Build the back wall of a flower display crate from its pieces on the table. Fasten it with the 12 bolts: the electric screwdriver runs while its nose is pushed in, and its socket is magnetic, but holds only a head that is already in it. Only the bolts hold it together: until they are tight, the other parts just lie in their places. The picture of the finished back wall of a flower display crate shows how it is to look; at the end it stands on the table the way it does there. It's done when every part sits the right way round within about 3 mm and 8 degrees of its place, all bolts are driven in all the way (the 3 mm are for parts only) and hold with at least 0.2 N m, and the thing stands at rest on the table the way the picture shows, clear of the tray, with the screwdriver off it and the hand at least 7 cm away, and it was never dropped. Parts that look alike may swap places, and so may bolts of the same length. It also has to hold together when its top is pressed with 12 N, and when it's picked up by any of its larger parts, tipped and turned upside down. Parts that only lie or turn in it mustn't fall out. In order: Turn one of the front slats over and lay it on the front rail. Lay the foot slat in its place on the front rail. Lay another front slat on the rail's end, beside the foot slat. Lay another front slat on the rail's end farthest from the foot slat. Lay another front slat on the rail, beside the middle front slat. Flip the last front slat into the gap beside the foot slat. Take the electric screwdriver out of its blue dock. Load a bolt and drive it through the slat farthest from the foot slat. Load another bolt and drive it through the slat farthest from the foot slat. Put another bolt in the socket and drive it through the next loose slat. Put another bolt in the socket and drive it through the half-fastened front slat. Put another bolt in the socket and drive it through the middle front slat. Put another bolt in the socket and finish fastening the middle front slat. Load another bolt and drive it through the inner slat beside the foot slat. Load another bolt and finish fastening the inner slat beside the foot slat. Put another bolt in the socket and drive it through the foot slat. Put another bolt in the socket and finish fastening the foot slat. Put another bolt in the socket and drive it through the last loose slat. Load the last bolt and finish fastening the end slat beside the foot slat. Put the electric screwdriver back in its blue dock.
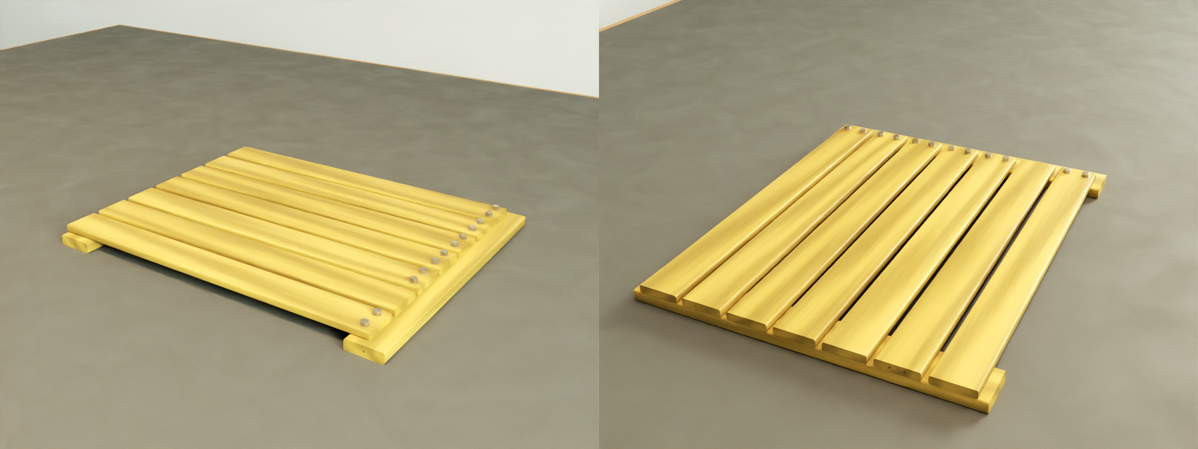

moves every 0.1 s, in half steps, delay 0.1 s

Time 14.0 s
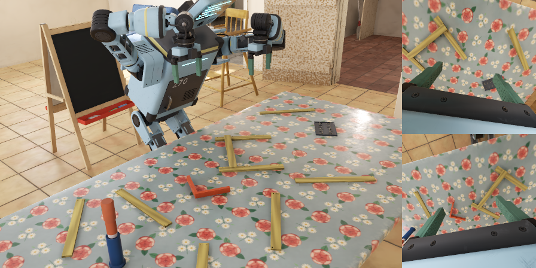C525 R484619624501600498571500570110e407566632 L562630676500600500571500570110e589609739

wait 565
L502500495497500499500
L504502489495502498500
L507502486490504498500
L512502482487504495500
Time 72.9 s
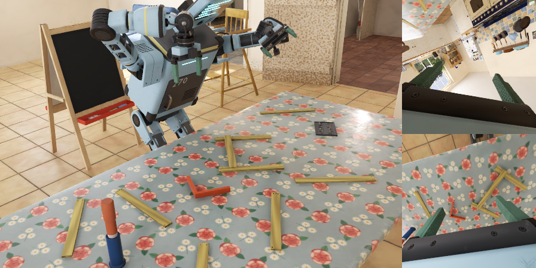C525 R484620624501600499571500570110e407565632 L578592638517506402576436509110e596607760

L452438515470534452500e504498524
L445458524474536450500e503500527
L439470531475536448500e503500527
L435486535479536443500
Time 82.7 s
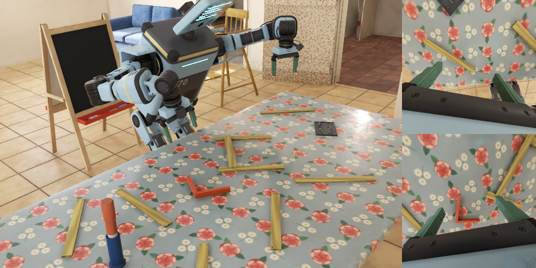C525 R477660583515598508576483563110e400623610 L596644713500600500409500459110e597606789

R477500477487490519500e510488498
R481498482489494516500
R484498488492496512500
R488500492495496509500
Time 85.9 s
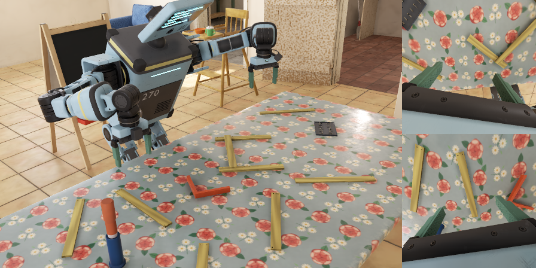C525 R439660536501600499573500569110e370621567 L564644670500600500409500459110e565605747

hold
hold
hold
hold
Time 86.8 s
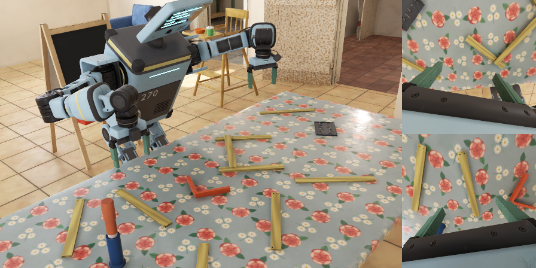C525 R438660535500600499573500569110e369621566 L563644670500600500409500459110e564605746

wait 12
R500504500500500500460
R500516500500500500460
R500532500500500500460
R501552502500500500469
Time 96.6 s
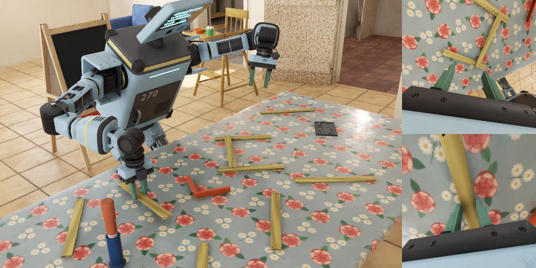C525 R441695538504600503577495564030e369631567 L555640654478595477404475486058e566609741

R562458542531534482500 L454474406443538525500
R569448542532536479500 L457462407439534520500
R568458546535536480500 L460470408439530520500
R569454544536534482500 L459464407436528517500
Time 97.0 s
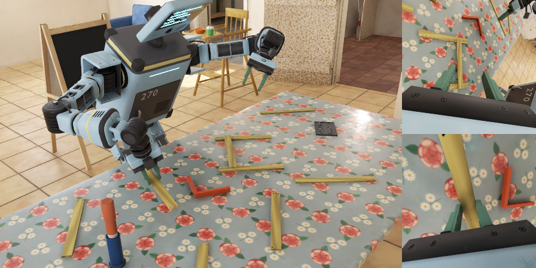C525 R457684548523595523588470536030e374630566 L545632632450570449413461531058e567619732

R569454542539532485500 L457464407432524515500e497556453
R569454542542532486500 L458462409431520513500
R569452542543532488500 L459462413431516511500
R568452545543530490500 L461464417435510511500
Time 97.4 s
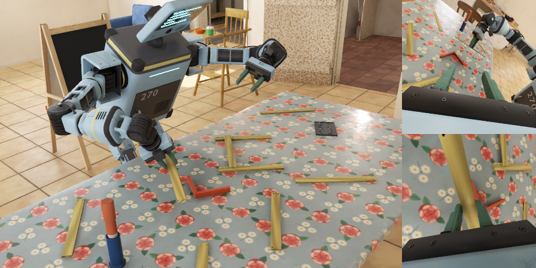C525 R472674557541581541589454502030e379632565 L536624612434534433425476562058e565632720

R566450545544526491500 L462468423441506511500
R565448543544524491500 L462476434455504507500
R566450541547524492500 L466484447469502505500
R564450542550522493500 L474490466484500503500
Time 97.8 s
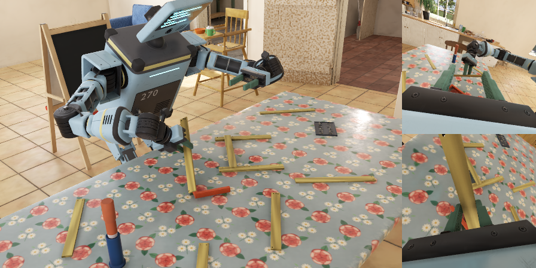C525 R484664565554565554584453473030e383634564 L529619598429505430429496571058e560642709

R564448542550520495500 L483498481
R566448541549516498500e535512500
R565448539551514497500
R565448539551512497500
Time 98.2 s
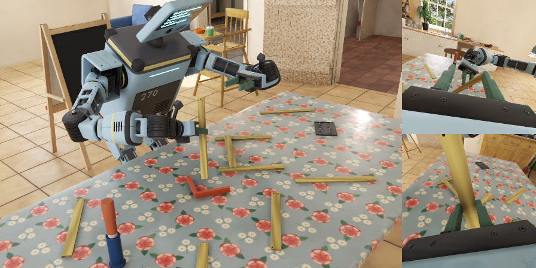C525 R499653575564540565577467445030e391638564 L525617593429499430430500571058e558644704

R563448538549510498500
R557452534548508499500
R548460529541506499500
R535470520530502500500
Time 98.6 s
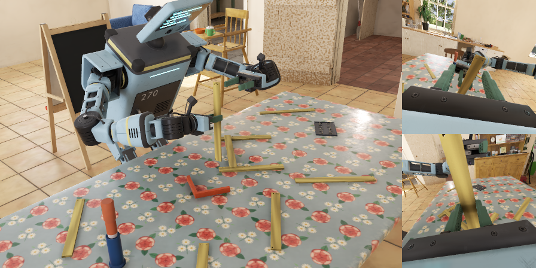C525 R514641584570511571571492430030e402644566 L525617593429499429429500571058e558644704

R523482512519502498500
R510492507508502499500
hold
hold
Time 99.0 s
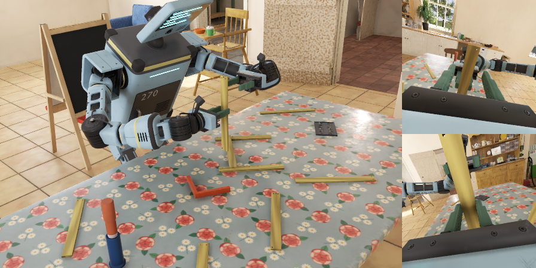C525 R518638586571502570570500429030e404646567 L525617593429499429429500571058e558644704

hold
hold
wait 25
L497500497
L493500494
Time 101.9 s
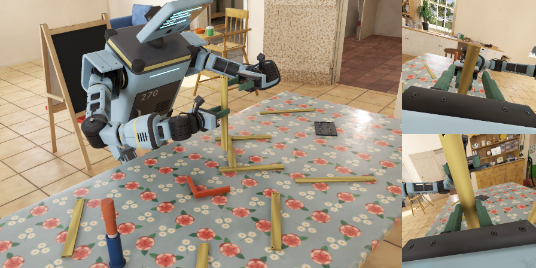C525 R518638586571502570570500429030e404646567 L525617593429499429429500571058e558644704

L489500490
L485500485
L479500483
L479500481
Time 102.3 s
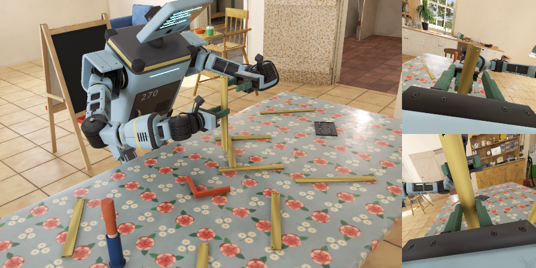C525 R518638586571502570570500429030e404646567 L521618590429499430430500571058e557644701

L481498482
L485500485
L488500488
L492500492
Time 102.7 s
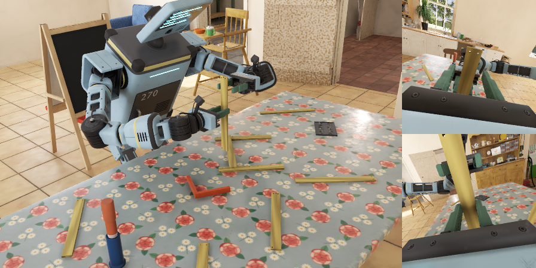C525 R518638586571502570570500429030e404646567 L518617587429499430430500571058e555644698

hold
L499500498
hold
hold
hold
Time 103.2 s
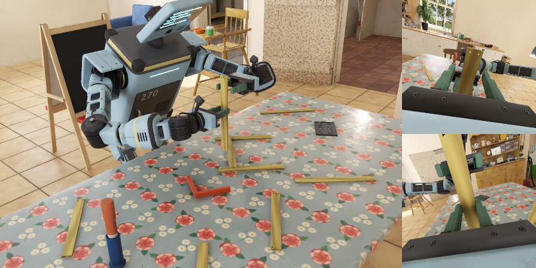C525 R518638586571502570570500429030e404646567 L517617586429499429429500571058e555644697

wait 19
L500500500500500500460
L500500500500500500460
L500500500500500500460
L498500501500500500460
hold
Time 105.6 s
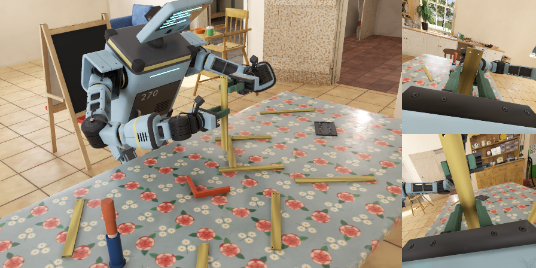C525 R518638586571502570570500429030e404646567 L517617587429499430430500571030e555644697

L500500500
hold
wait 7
R500500500500500500528
hold
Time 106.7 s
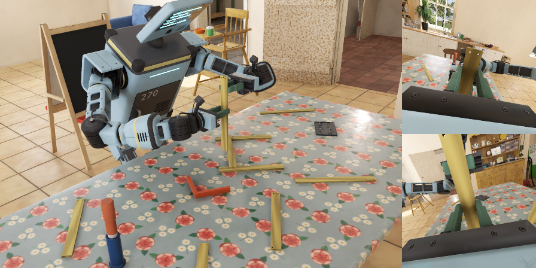C525 R518638586571502570570500429030e404646567 L517617587429499429429500571030e555644697

hold
hold
hold
R496500495 L503500503
R488500488 L507500506
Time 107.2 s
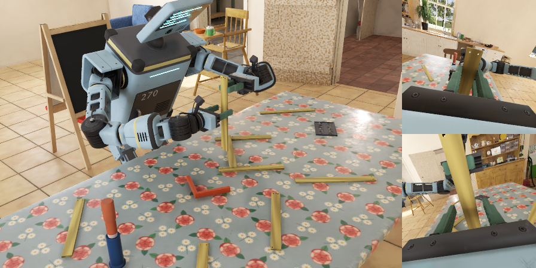C525 R518638586571502570570500429058e404646567 L517617587429499429429500571030e555644697

R476500476 L511500510e507496512
R465500465 L514500516
R459500461e472490495 L519506518504500498500
R459500461 L521516519509500496500
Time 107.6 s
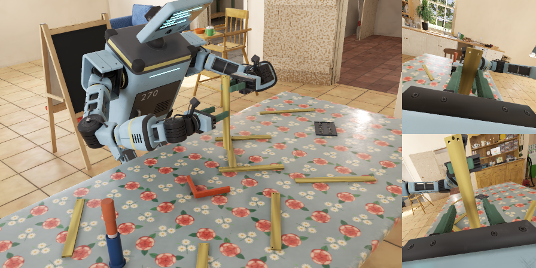C525 R513638581571502570570500429058e400646566 L519618589429499429429500571030e556643700

R468498468 L521534517521500493500
R479500477 L520552515533498490500
R488500488 L519566513542496486500
L517576514547494484500
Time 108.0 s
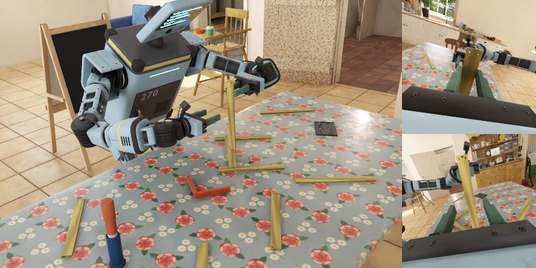C525 R505638574571502570570500429058e395644566 L524626593430517430428491569030e560637705

L520582515551492482500
L522584514550490480500
L522582514550486480500
L522582514549484478500
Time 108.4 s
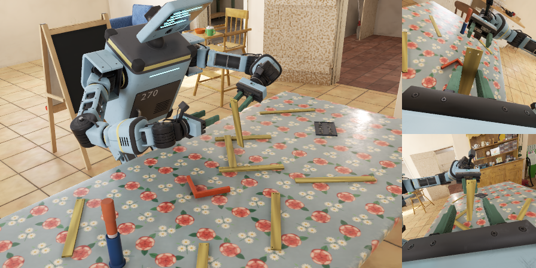C525 R505638574571502570570500429058e395644566 L528644596439551439422477558030e561628705

L522580514548484479500
L521580517547484477500e491460474
Re501498497 L523580518546480475500
L523578518544478476500
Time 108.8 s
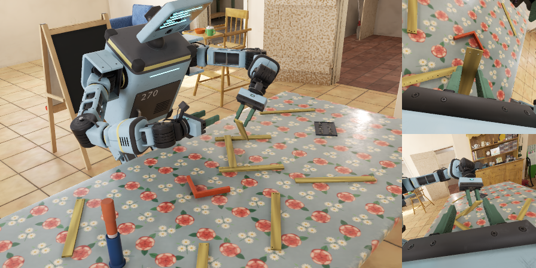C525 R505638574571502570570500429058e395645565 L533662599457579455411473538030e559620699

L523574518543478474500
L524580520543478473500
L523574518539476470500
L522572516537476470500
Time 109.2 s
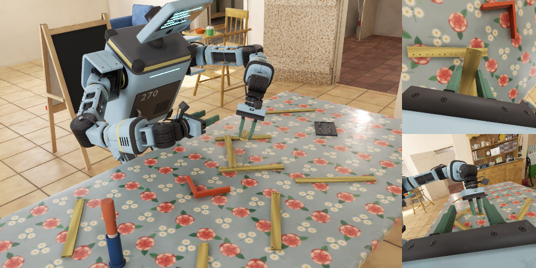C525 R505638574571502570570500429058e395644565 L538679603480596478403483515030e554617690

L520564515530480474500
L516558512522486480500
L510548509514492487500
L503538503508496494500
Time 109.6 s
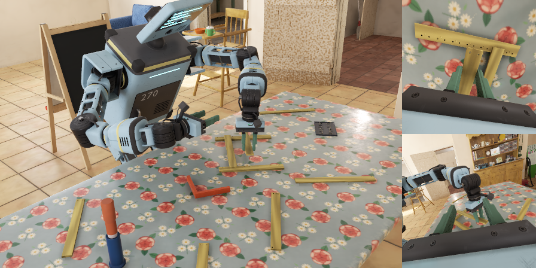C525 R505638574571502570570500429058e395644565 L542691605498600495400498500030e549618683

L500526500
L500516500
hold
L500502500
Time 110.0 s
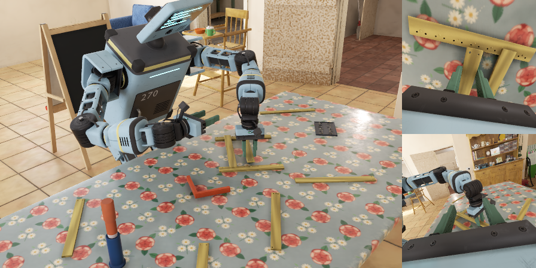C525 R505638574571502570570500429058e395644565 L543698606501600499400501498030e547621680

hold
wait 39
L498502496
L499504492
L499506492
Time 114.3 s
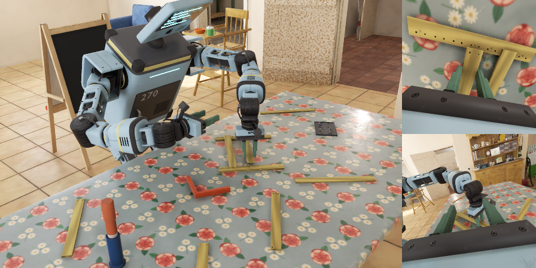C525 R505638574571502570570500429058e395644565 L542698605501600499400501498030e546622680

L499506492
L499506492
L499504494
hold
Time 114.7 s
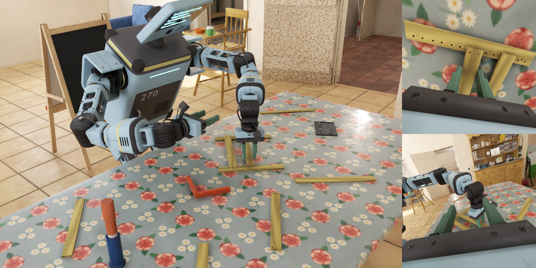C525 R505638574571502570570500429058e395644565 L542699603501600499400501498030e545623678

L499500498
hold
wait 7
L500502500
L500504500
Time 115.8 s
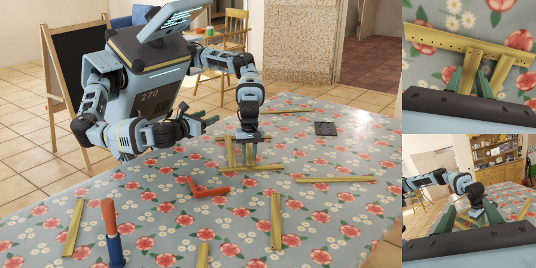C525 R505638574571502570570500429058e395644565 L542700603501600499400501498030e545623678

L500506500
L500506500
L500506500
L503504501
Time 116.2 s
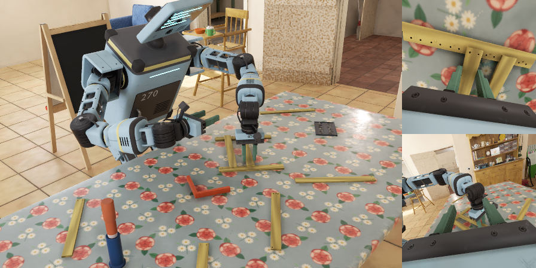C525 R505638574571502570570500429058e395644565 L542701603501600499400501498030e544624678

L503504501
hold
hold
hold
hold
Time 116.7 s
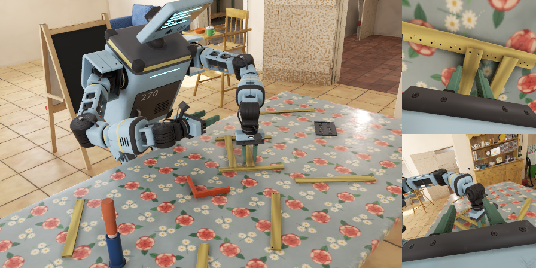C525 R505638574571502570570500429058e395644565 L542701603501600499400501498030e544625678

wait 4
L500500500500500500515
L502500499500500500507
hold
L500500500
hold
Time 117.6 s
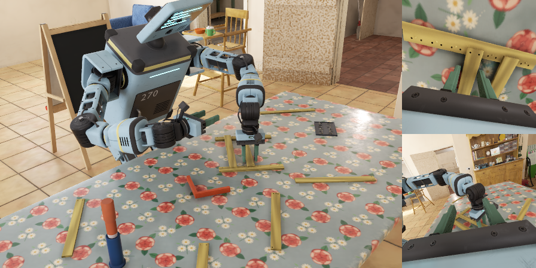C525 R505638574571502570570500429058e395644565 L543701603501600499400501498037e544625678

L500494500
L500486500
L500476500
L500468500
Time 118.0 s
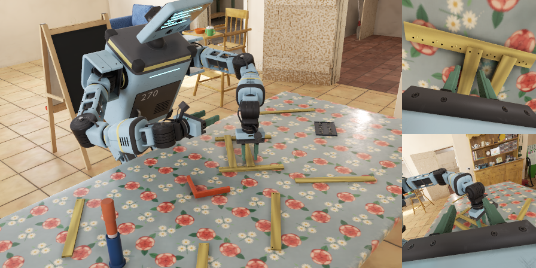C525 R505638574571502570570500429058e395644565 L543699603501600499400501498037e545623678

L500464500
L500464500
L500470500
L500480500
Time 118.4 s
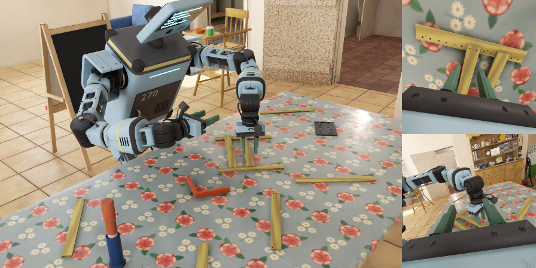C525 R505638574571502570570500429058e395644565 L542691603501600499400501498037e545619679

L500492500
hold
hold
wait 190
L502500505500498500521
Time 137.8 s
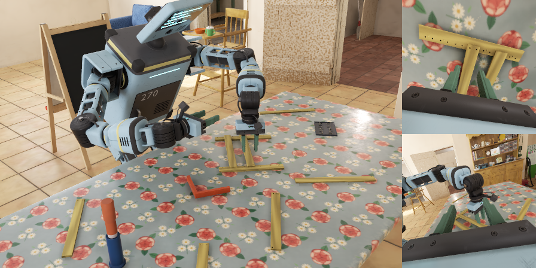C525 R505638574571502570570500429058e395644565 L542690603501600499400501498037e545618679

L512500517500494500500
L523500533500488500500
L534502553498482501500
L546502569498476501500e544482566
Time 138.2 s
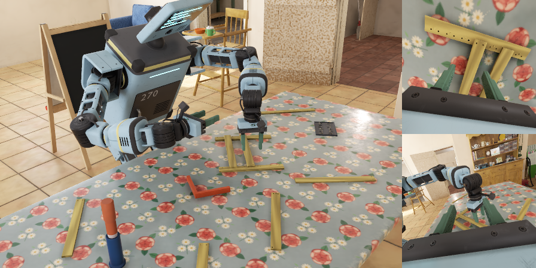C525 R505638574571502570570500429058e395644565 L546690608501600499400501491058e548618682

Re503500501 L556504582500472500500
L558504586500470500500
L557508589503470501500
L559498585501470502500e531484580
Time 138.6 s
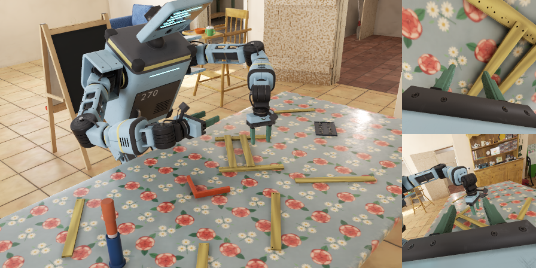C525 R505638574571502570570500429058e395644566 L558691626501600498404501470058e558615699

L557504591501470502500
L557502591500470500500
L557498589500470500500
L557504589503470501500
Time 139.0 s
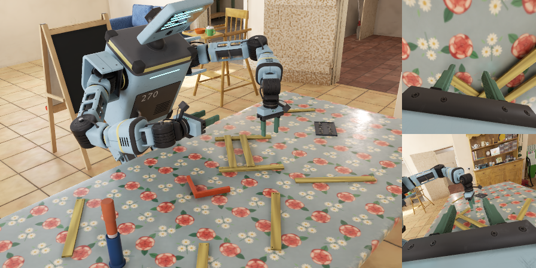C525 R505638574571502570570500429058e395645565 L572691648501600498415500447058e565613722

L558504588503470501500
L558504588500470500500e503498575
L558502588500470500500
L558502586500470500500
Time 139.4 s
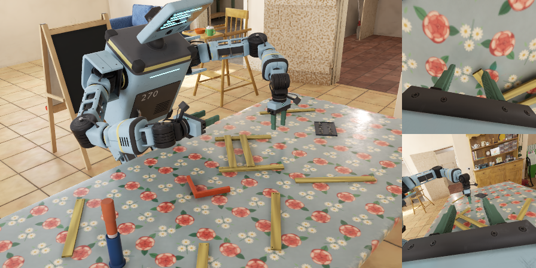C525 R505638574571502570570500429058e395644565 L584692664501600499427500431058e566613735

L558506588503470501500
L558502588502470499500
L558502586500470500500
L558504586500470500500e489504551
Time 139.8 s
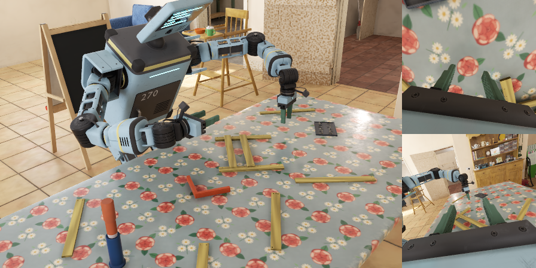C525 R505638574571502570570500429058e395644566 L598693686501600499447500415058e565616753

L558506586500470500500
L558504586500470500500
L555504590502470499500
L557502589502470499500
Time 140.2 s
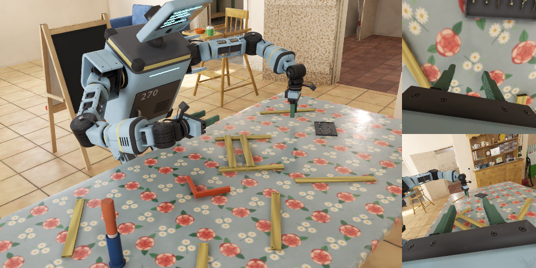C525 R505638574571502570570500429058e395644566 L611694705501600500468500405058e562618762

L556502587500470500500
L558502586500470500500
L558502586502470499500
L554504583502472499500
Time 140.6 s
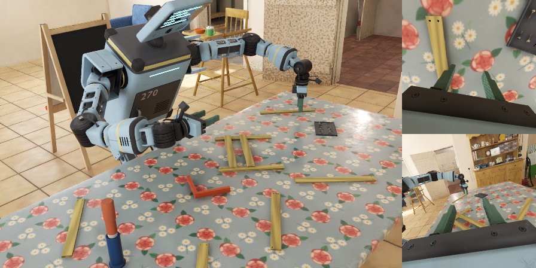C525 R505638574571502570570500429058e395644566 L623694724500600500491500400058e561620766

L547508573500476500500e503502492
L538514556500480500500
L527520536502486499500
L513528520
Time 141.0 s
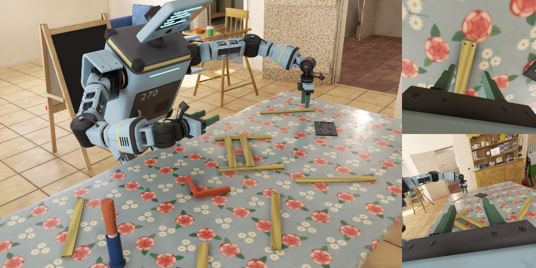C525 R505638574571502570570500429058e395644566 L632697737500600500506500400058e562621763

L506530508
L501526502
L500520500
L499512498
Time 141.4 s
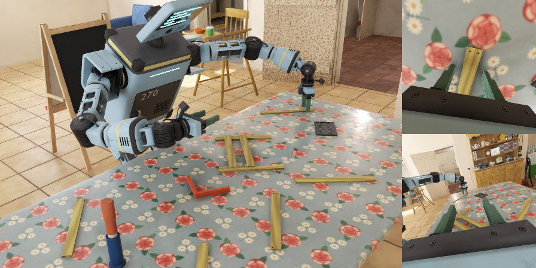C525 R505638574571502570570500429058e395644566 L633702738500600501506501400058e563623762

hold
hold
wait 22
L500500500500498500460
L500500500500498500460
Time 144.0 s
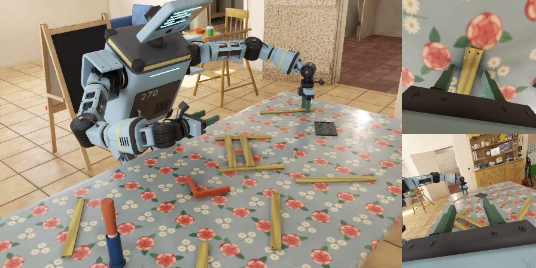C525 R505638574571502570570500429058e395644566 L632703738500600501506501400058e563624761

L500500500500500500460
L500500500500500500462
hold
hold
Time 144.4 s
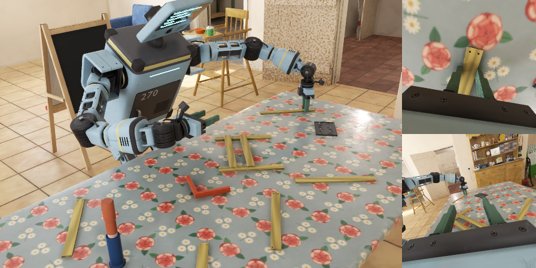C525 R505638574571502570570500429058e395644566 L632703738500600501507501400030e563624761

hold
L501494502
L501486502
L498474496500502500500
L493466488500504500500
